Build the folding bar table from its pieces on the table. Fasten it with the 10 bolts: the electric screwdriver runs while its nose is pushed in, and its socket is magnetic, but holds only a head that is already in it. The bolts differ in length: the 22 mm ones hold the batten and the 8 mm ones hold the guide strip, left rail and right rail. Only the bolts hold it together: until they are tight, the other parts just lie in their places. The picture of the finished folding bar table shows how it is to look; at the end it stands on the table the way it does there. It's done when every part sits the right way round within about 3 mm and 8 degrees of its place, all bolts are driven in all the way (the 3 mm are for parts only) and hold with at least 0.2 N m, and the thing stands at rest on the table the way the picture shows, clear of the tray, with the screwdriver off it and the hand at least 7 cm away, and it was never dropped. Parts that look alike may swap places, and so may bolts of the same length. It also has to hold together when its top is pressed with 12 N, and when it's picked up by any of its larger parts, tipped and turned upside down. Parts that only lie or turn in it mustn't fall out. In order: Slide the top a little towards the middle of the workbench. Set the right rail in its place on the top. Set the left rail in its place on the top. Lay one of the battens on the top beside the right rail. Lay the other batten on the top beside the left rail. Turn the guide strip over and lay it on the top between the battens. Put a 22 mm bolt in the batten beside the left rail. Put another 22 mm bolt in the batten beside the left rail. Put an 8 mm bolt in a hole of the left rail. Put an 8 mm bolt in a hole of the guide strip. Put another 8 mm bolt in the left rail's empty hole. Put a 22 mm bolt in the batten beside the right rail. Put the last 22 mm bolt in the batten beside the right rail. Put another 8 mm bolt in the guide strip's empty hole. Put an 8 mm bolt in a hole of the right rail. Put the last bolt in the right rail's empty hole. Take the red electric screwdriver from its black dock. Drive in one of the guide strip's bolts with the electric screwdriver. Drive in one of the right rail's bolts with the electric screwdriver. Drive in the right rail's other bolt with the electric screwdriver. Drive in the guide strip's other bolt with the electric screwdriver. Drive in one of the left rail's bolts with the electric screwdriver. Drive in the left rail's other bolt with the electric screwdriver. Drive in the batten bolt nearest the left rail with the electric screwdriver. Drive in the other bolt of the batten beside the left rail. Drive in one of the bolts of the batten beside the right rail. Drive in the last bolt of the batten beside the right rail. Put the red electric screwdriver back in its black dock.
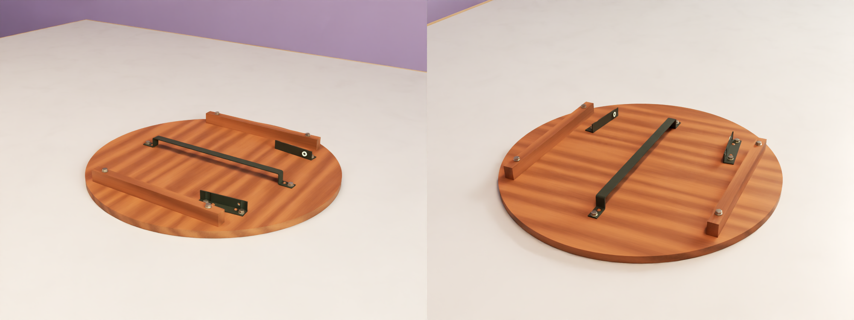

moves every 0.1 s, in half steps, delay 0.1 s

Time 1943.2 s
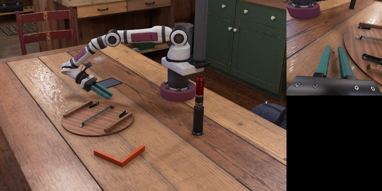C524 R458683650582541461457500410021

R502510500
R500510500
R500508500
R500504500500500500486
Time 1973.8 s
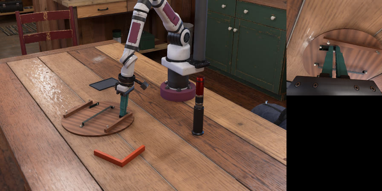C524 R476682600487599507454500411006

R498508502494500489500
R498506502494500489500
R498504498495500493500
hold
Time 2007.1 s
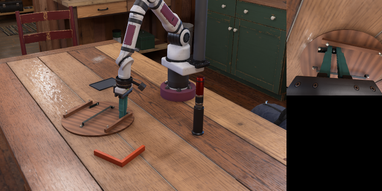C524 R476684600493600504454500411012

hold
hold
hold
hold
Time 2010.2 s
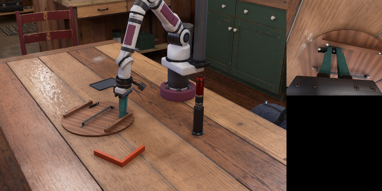C524 R476684600493600504454500411012

hold
hold
hold
hold
hold
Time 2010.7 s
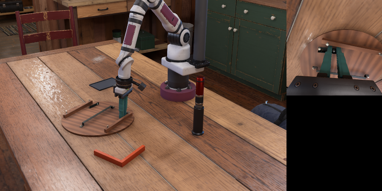C524 R476684600493600504454500411012

hold
hold
hold
hold
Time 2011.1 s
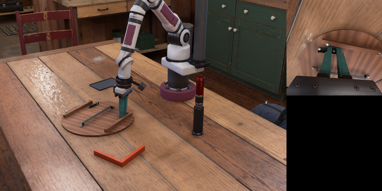C524 R476684600493600504454500411012

hold
hold
hold
hold
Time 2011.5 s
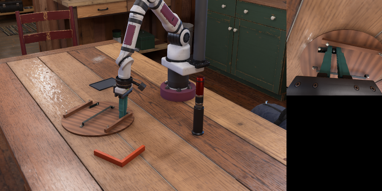C524 R476684600493600504454500411012

hold
hold
hold
hold
hold
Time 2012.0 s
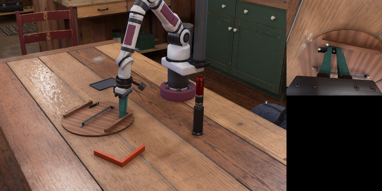C524 R476684600493600504454500411012

hold
hold
hold
hold
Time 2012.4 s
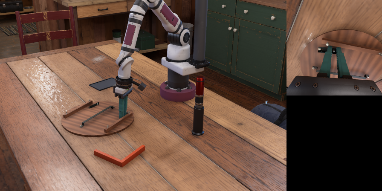C524 R476684600493600504454500411012

R500496500
R504476501
R514458501501500494540
R544458504501500482540
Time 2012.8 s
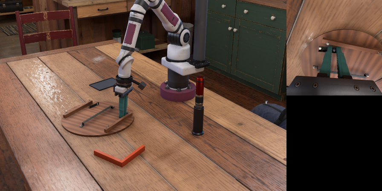C524 R476682600492600504454500411012

R579466504501502470540
R604476499499502461531
R613482492494500456500
R612480486490500455500
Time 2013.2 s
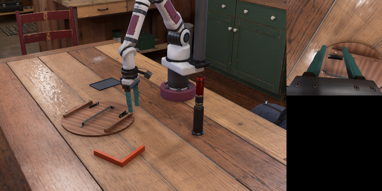C524 R491674600511599504454509412053

R612478478486500453500
R609474469482502452500
R606470462478504453500
R602462455474506455500
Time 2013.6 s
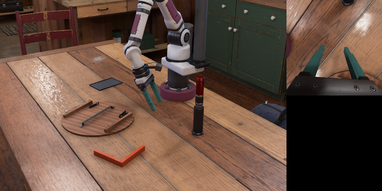C524 R515669595542590495458515410056

R593452448469508456500
R582446440465510457500
R564446436464514461500
R543456445469514470500
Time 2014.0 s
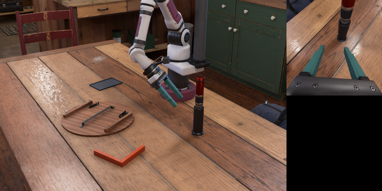C524 R536659584567570475457508410056

R524470458477512480500
R510486477488508488500
R503496494495502495500
hold
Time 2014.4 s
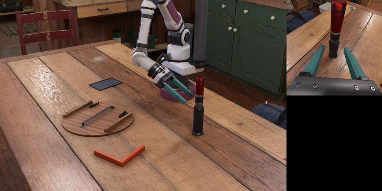C524 R542653575574554459451501413056

hold
hold
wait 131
R502500498
R514500490
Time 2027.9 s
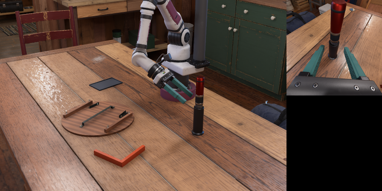C524 R542652575574553458451501413056

R530498481500502500500
R539498475
R541498475
R536500478
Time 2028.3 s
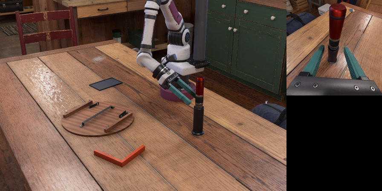C524 R548652572574553458450501413056

R532500481
R520498489
R507498497
hold
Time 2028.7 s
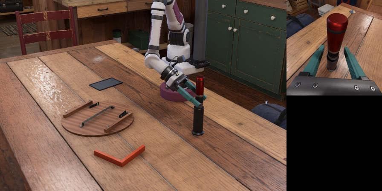C524 R554652568573553458450501413056

R498500500498500498460
R500500500498500500460
R500500500500500500460
R500500500500500500460
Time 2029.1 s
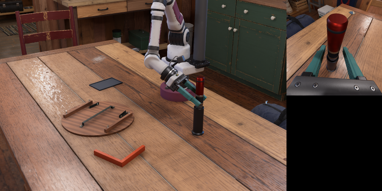C524 R554652568574552457450500413042

R498500498500500500469
hold
hold
hold
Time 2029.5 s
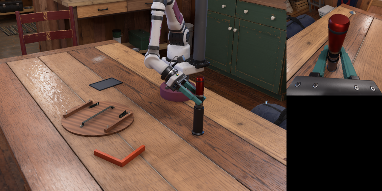C524 R555652568574552458450501413031

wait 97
R499490496
R499470496
R499446496
R500426498
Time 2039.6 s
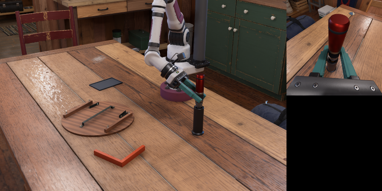C524 R554648568574553458450501413031

R500418500
R500414500
R498416500498498500500
R496420501498496500500
